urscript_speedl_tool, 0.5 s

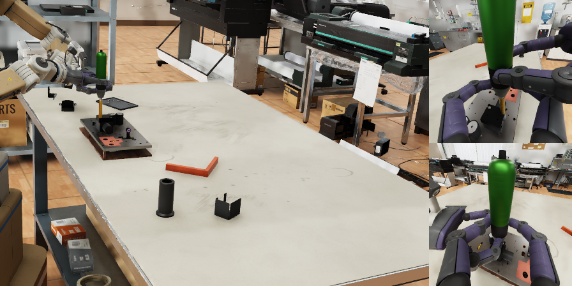R -332 486 1933, 67 25 70, 72 -1 -69, 27, tips 0 -23 145, 0 20 146. L -321 522 1932, 71 18 -68, -69 0 -72, 25, tips 0 22 129, 0 -19 130. Base. Camera 1457, 3 33 94, 100 -8 0

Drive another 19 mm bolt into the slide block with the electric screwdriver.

speedl(in_tool([0.007, 0.000, 0.000, 0.00, 0.00, 0.00]), a=5) # right
rq_move(231) # right
set_thumb([0.000, 0.000, 0.000]) # right
set_index([0.000, 0.000, 0.000]) # right
speedl(in_tool([0.003, 0.000, -0.004, 0.00, 0.00, 0.00]), a=5) # left
rq_move(195) # left
set_thumb([0.000, 0.041, 0.022]) # left
set_index([0.000, -0.055, 0.027]) # left
set_base([0.000, 0.000, 0.000])
